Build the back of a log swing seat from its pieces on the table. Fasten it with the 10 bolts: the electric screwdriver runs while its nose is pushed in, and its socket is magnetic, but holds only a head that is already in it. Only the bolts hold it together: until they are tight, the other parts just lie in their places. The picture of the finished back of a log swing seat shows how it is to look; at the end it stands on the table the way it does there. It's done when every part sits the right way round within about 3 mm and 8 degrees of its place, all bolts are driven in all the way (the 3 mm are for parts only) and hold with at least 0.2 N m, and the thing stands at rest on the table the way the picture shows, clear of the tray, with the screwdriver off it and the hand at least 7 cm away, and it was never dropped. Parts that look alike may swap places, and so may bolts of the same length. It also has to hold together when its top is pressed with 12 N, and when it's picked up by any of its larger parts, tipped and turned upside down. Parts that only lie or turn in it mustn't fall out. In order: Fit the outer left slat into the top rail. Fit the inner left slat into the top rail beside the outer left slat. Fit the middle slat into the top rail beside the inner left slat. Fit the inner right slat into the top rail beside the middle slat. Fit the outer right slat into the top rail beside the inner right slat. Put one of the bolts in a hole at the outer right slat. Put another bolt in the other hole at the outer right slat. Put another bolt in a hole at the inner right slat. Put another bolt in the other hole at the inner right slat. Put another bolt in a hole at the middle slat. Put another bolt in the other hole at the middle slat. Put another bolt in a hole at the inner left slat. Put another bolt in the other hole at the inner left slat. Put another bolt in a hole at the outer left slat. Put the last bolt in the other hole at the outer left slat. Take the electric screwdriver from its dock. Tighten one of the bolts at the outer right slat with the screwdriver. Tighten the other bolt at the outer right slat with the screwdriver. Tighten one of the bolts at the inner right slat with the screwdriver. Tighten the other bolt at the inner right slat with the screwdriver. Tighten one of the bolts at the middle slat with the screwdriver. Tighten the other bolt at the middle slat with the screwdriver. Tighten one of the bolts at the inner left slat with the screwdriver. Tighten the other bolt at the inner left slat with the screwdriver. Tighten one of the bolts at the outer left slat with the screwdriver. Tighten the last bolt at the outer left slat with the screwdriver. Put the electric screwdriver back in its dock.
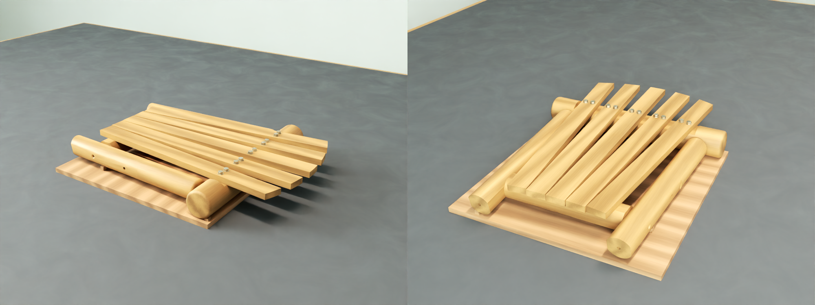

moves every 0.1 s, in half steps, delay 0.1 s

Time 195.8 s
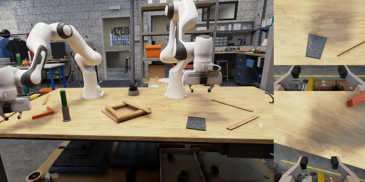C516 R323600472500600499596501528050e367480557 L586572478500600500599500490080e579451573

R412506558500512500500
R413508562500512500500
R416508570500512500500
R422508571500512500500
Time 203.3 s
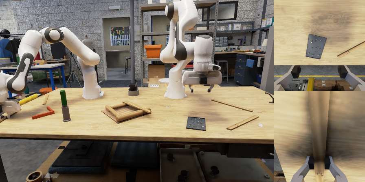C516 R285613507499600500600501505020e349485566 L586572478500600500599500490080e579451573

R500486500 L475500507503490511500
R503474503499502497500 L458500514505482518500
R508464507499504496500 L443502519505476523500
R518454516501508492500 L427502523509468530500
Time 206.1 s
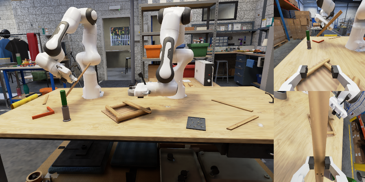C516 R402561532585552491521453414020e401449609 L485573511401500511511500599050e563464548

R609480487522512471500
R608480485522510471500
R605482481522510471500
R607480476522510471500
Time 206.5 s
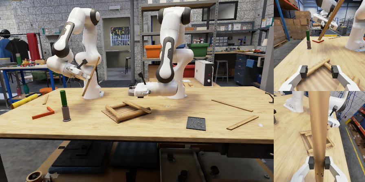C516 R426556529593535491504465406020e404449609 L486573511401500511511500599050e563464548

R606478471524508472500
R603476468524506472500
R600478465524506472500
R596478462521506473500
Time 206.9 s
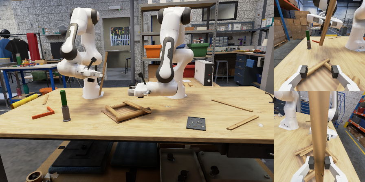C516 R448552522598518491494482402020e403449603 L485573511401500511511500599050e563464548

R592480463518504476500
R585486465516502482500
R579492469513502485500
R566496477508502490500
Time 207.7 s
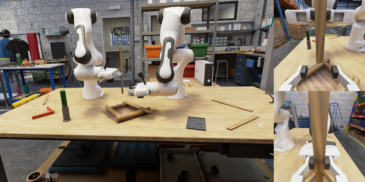C516 R477548512599501490490499401020e403453587 L486573511401500511511500599050e563464548

R504500499
hold
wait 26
L500500500500500500496
L496500501
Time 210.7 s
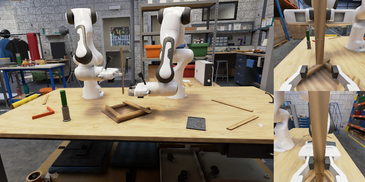C516 R478548512599501489489499401020e403453587 L486573511401500511511500599050e563464548

L489500501500500500487
L480500502
L473500504500500500497
L469502505
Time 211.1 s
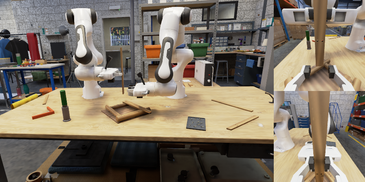C516 R478548512599501489489499401020e403453587 L483573511401500511511500599037e562464548

L470502503498500499500
L477502501
L485500501
L491502501
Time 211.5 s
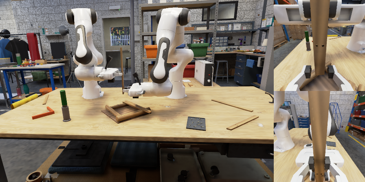C516 R478548512599501490490499401020e403453587 L477573511401500511511501599034e560465548

hold
hold
L500500500499498502466
hold
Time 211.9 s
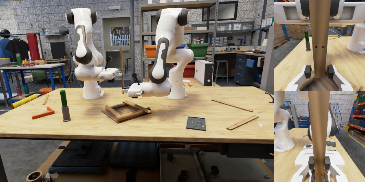C516 R478548512599501489489499401020e403453587 L476573512401500511511501599034e559466548

L500500500500500500500
hold
hold
hold
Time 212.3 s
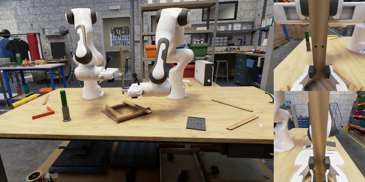C516 R478548512599501489489499401020e403453587 L476573512401499511511501599021e559466547

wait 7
R499502502502500501520
hold
hold
hold
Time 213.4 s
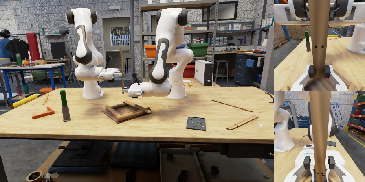C516 R478548512599501489489500401040e403453587 L476573512401499511511501599021e559466547

hold
R492498499
R481498500
R468500502
R459500503
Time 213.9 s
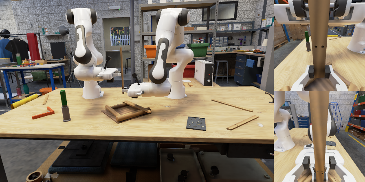C516 R476548512599501489489500401040e403453588 L476573512401499511511501599021e559466547

R461500502
R474500502
R487500500
L500500500
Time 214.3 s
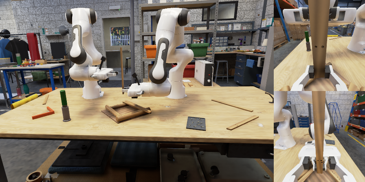C516 R468548513599501489489500401040e401452589 L476573512401499511511501599021e559466547

R500500500
hold
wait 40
R494500500 L503500499
R485500501 L506500500
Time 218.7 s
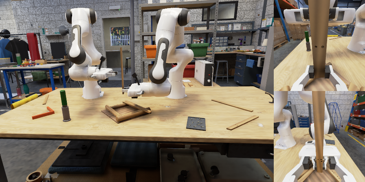C516 R468548513599501489489500401040e401452589 L476573512401499511511501599021e559466547

R472496501 L509502497497500495500
R461490502 L513504494495500490500
R445486501 L518508489490502484500
R430486501 L523510487484502478500
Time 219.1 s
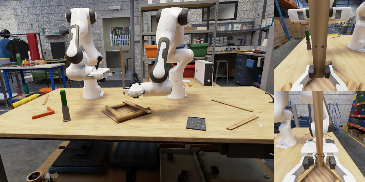C516 R462547513599501489489500401040e401451591 L478574511401503510511503599021e560465549

R418486499 L527512481480504470500
R414484499501500498510 L528516478478504463500
R412486499 L529518476475506460500
R412490499 L529518476474508458500
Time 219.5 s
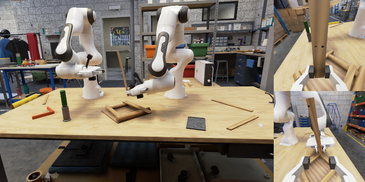C516 R446544513599501489489500401040e398451595 L484577507404524511515514598021e561461554

R413490497 L531518476474508456500
R416490498 L531518474476510457500
R427490497 L529520476478512459500
R440492497 L531522476478512457500
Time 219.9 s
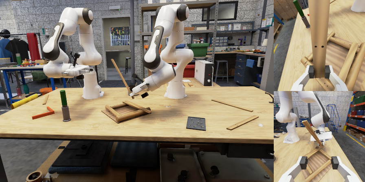C516 R427541513599501488488500401050e394451595 L490581502417554510528525593021e560458560

R458494499 L529522476478514457500
R473496500 L527522475478516457500
R485500499 L529524476481518456500
R496500501 L526526477483518456500
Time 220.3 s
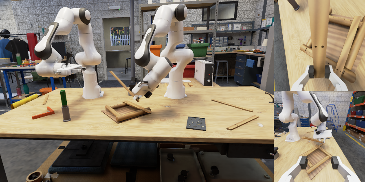C516 R417540513599501489489500401050e391451594 L497585496438578508546528584021e558458561

L526528477484518457500
L525528481486520458500
L523528482486520460500
L521532486488520460500
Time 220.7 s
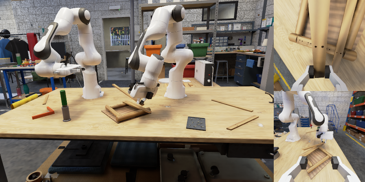C516 R417540513599501489489500401050e391451594 L503591491467594505566519573021e554460560

L518528489490518465500
L516524490495514471500
L511518493497510478500
L507514498497508484500
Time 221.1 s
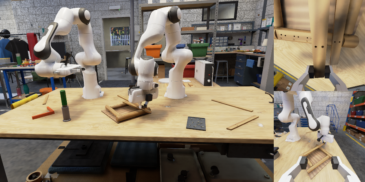C516 R417540513599501489489500401050e391451594 L507596488493600501578505563021e548463559

hold
L502502501
hold
hold
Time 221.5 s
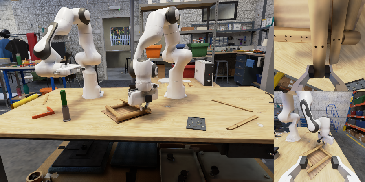C516 R417540513599501489489500401050e391451594 L508598488500600500580500560021e545464559

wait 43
L500502500
L498506499
L498512499
L500520500
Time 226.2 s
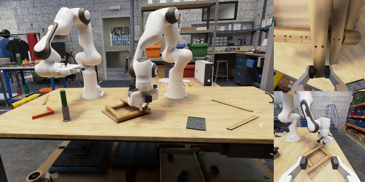C516 R417540513599501489489500401050e391451594 L508599488500600500580500560021e545464558

L499526502
L499522504
L497514503
L499508504
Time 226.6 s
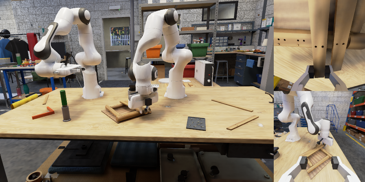C516 R417540513599501489489500401050e391451594 L508603488500600500580500560021e543467556

L499506504
hold
L499502502
L500502500
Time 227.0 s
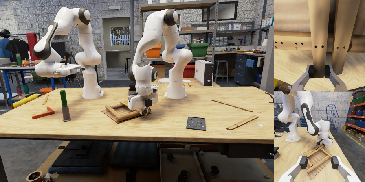C516 R417540513599501489489500401050e391451594 L508605489500600500580500560021e542467556

L500502500500500500515
L500502500500500500505
hold
hold
hold
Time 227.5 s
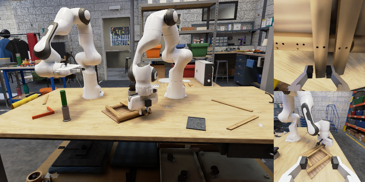C516 R417540513599501489489500401050e391451594 L508605489500600500580500560025e542468555

hold
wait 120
L500498500
L500496500
L500492500
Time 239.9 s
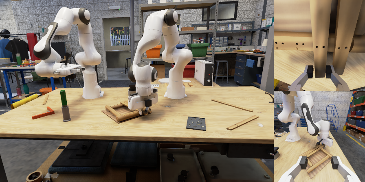C516 R417540513599500489489500401050e391451594 L508605489500600500580500560026e542468555

L502486501
L507480498
L515476494
L528474490
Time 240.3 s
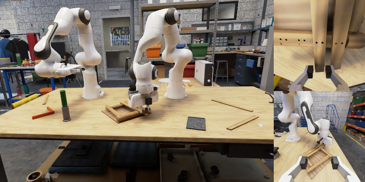C516 R417540513599500489489500401050e391451594 L509601488500600500580500560026e544466557

L545476485
L564484483501502498500
L579492484
L592496488
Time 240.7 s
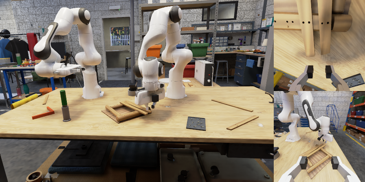C516 R417540513599500489489500401050e391451594 L520597486500600500581500559026e549463558

L604498492500502500500
L606502497
L605504500
L607504507500500500500
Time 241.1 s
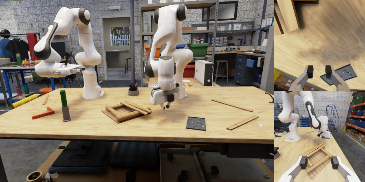C516 R417540513599500489489500401050e391451594 L542597484500600500582500558026e557460558

R500500500 L608502510500502500500
L608504516
L605504521
L603504527501500498500
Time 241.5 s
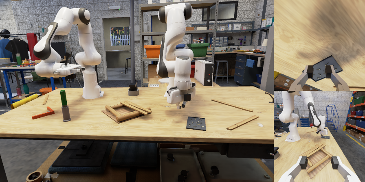C516 R417540513599500489489500401050e391451594 L565598487499600500582501557026e565458558

L600502528501502498509
L601502531
L601504537500502500524
L598504540
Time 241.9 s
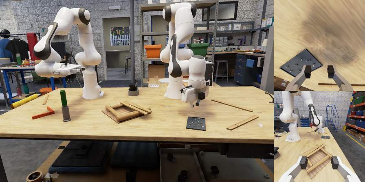C516 R417540513599500489489500401050e391451594 L587598493500600500583500555041e573457559

L597504538
L598504540501500498500
L599506545501502498500
L595506550
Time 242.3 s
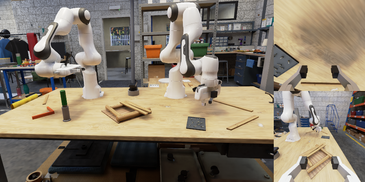C516 R417540513599500489489500401050e391451594 L608599502500600500584501554050e580456561

L592506553
L590506554501500498500e525502500
L586506558501502498500
L583506563
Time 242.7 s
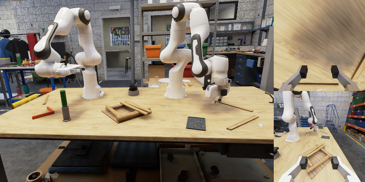C516 R417540513599500489489500401050e391451594 L628600514500600500585500553050e587456562

L581506568
L574510570502502501500
L567514572
L552514565501500498500
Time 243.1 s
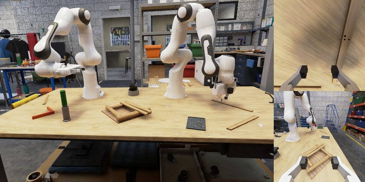C516 R417540513599500489489500401050e391451594 L645602529499600500586501551050e594457563

L541510555501500498500
L527506540
L516504528
L506502515
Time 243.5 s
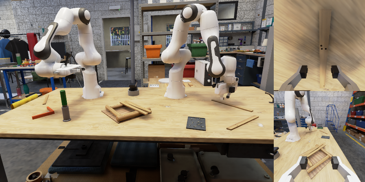C516 R417540513599500489489500401050e391451594 L652604539500600500586500551050e600458564

hold
hold
hold
hold
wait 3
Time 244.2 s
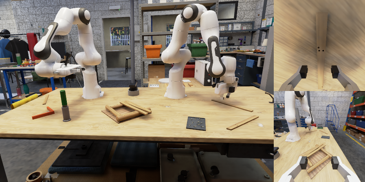C516 R417540513599501489489500401050e391451594 L653604541500600500586500551050e600458564

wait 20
L500500500500500500496
L500504500
L501510503500500500487
L503520503
L505526504
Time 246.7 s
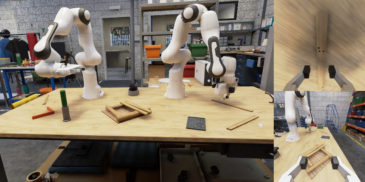C516 R417540513599500489489500401050e391451594 L653605541500600500586500551036e601458563

L504530501
L501530503
L502526501
L502518501500500500503
